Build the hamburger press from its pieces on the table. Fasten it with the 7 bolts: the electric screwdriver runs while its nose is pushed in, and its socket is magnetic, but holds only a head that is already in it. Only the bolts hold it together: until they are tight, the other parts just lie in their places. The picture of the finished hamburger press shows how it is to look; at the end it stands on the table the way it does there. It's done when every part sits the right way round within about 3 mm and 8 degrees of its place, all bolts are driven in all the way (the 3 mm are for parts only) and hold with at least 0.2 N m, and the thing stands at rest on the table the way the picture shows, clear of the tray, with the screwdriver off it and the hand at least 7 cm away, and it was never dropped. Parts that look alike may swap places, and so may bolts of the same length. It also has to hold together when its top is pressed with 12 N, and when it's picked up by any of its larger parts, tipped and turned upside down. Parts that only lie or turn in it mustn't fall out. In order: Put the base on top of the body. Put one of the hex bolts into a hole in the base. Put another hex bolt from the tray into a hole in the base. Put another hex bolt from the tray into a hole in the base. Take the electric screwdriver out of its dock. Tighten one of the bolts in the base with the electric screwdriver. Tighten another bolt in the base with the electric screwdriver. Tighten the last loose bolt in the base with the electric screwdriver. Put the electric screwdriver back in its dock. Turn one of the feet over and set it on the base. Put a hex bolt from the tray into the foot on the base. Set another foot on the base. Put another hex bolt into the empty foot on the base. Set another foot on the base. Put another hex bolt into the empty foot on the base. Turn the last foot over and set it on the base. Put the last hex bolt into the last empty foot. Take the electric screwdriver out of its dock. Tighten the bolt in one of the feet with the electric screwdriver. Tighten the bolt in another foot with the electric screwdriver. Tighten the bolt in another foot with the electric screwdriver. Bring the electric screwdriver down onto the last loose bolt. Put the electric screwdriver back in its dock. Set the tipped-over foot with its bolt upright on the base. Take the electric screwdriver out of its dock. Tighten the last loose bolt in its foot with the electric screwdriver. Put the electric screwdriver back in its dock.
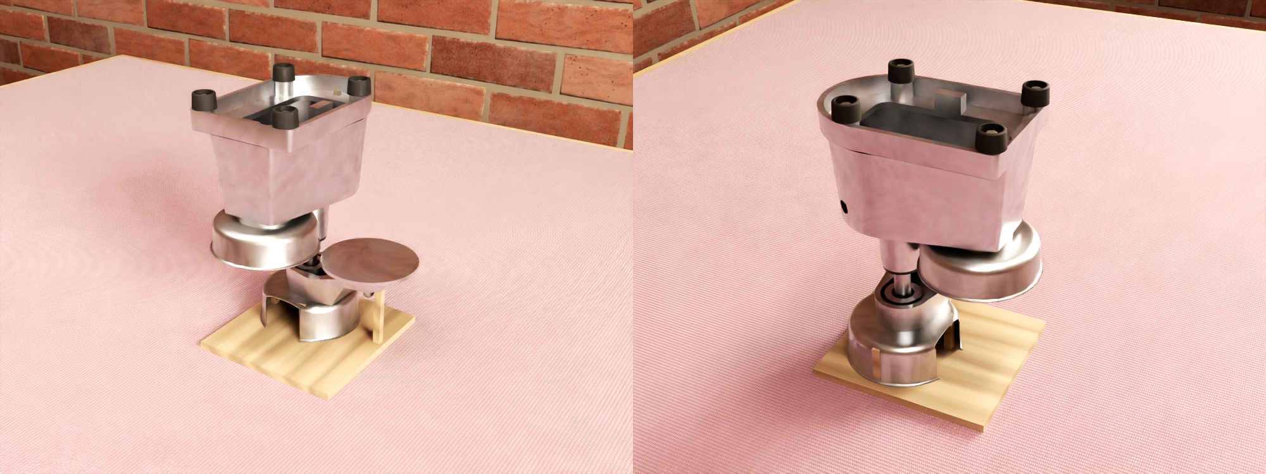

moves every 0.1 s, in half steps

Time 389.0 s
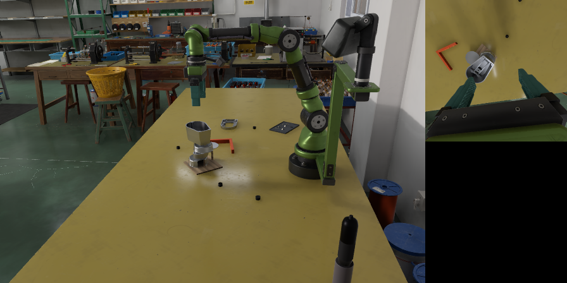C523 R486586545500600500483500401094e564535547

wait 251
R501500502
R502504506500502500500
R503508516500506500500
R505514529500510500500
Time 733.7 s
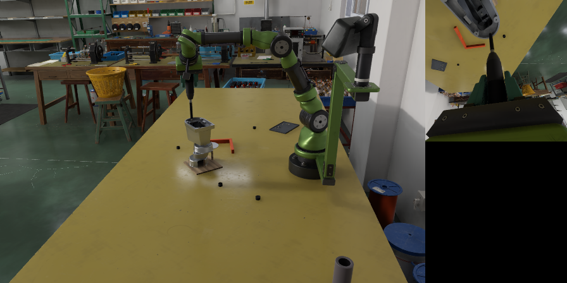C523 R476578581493581558401500488037e557538543

R500494500
R500496500
hold
hold
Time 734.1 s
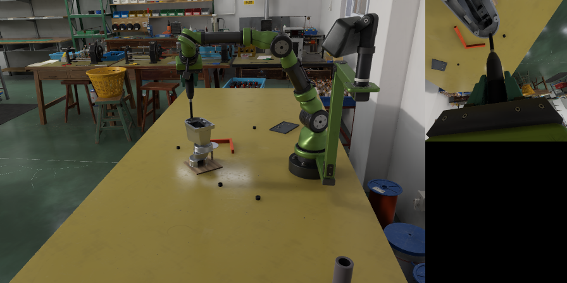C523 R476578581493581558401500489037e557538543

hold
hold
hold
hold
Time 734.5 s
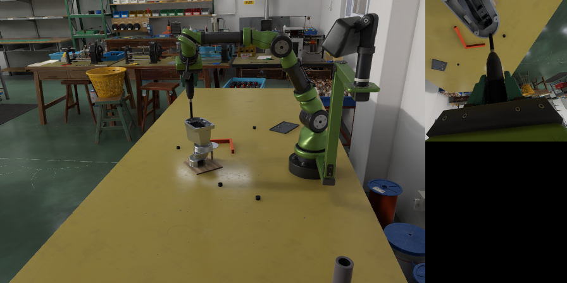C523 R476578581493581558401500489037e557538543

hold
hold
hold
hold
hold
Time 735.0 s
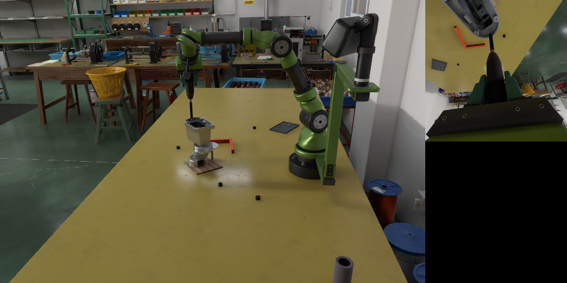C523 R476578581493581558401500489037e557538543

hold
hold
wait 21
R500502500499500498500
R499504498
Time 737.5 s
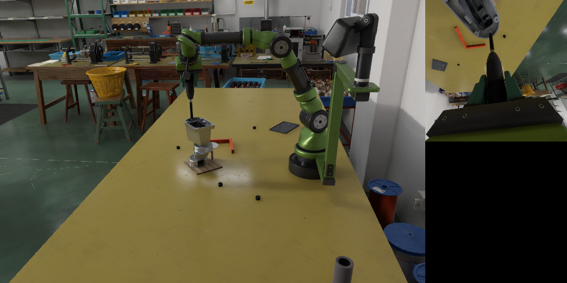C523 R476578581494582557401501489037e557538543

R499506498
R500506500
R500506500
hold
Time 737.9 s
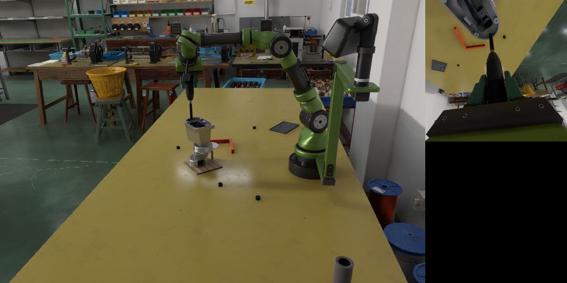C523 R476579581493582557401500489037e557538543

R499504498499500498500
R500504497
R503504497
hold
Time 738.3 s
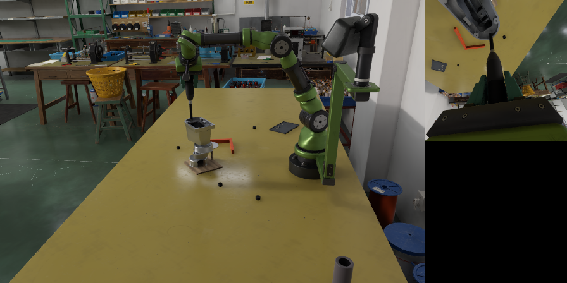C523 R476579581493582557401500489037e557538543

R503504500
hold
R500504503
R498504501
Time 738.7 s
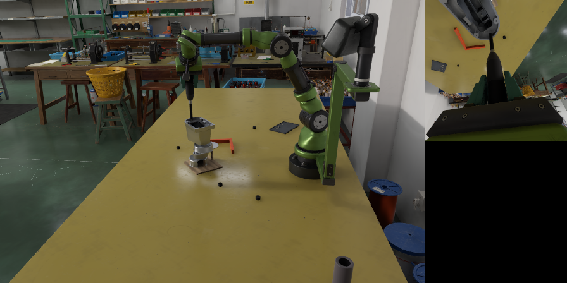C523 R476579581494582557401500489037e557538543

R499504498
hold
R500500497
R502500499
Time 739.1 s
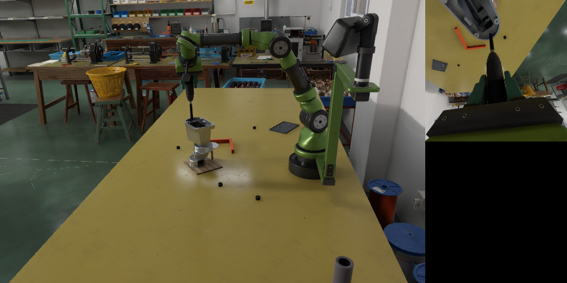C523 R476580581494582557401501489037e557539543

hold
hold
hold
hold
